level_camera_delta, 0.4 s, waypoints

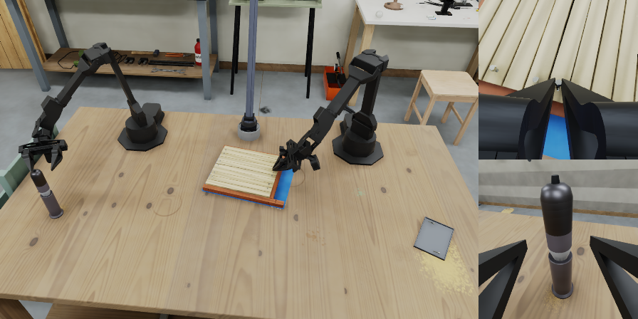R -666 840 895, 24 26 -94, -97 0 -25, 60. L 140 954 1022, -62 78 3, 7 2 100, 6. Camera 1005, 0 66 75, 100 0 0

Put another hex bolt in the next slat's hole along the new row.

R500500500 L498502500500500500496
